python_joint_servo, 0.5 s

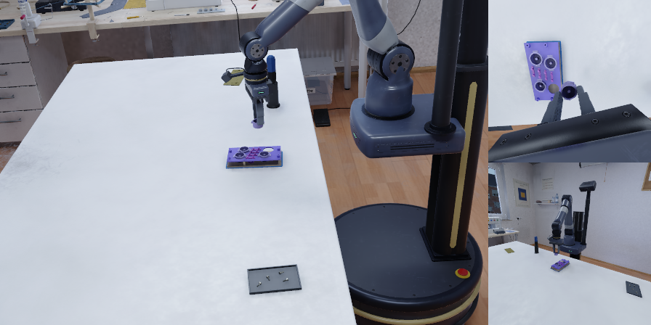R joints -15 32 94 0 54 3, 468 111 107, 0 0 -100, 22 -98 0, 30. Torso joints 430. Base. Camera 443 1707 900, 4 -86 -51, -100 -1 -8
arm.servo_j([-0.266, 0.554, 1.637, -0.002, 0.950, 0.044])
arm.gripper.move(0.030)
torso.move(0.430)
base.move(0.000, 0.000, 0.000)

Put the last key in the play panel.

arm.servo_j([-0.384, 0.625, 1.698, 0.001, 0.819, -0.033])
arm.gripper.move(0.000)
